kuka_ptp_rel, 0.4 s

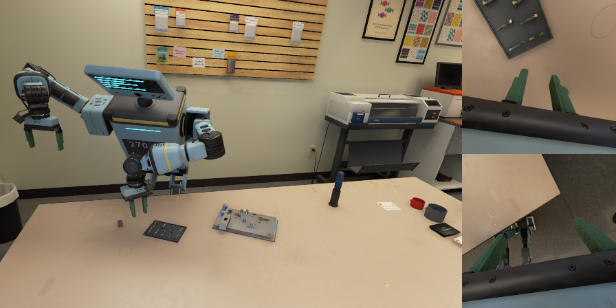R joints 10 128 36 117 126 -82 43, 415 -311 292, 0 0 -100, 0 -100 0, 110. L joints 127 24 -106 104 -93 79 -57, 488 90 69, 7 7 -99, 68 -73 0, 36. Torso joints 355. Base. Camera 1389 478 731, -92 -3 -38, -7 100 7

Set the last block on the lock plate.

R: PTP_REL {A1 0.00, A2 0.06, A3 0.03, A4 0.02, A5 0.03, A6 0.01, A7 0.05}
L: PTP_REL {A1 -4.53, A2 -10.12, A3 2.40, A4 -13.37, A5 3.37, A6 -1.13, A7 -11.21}
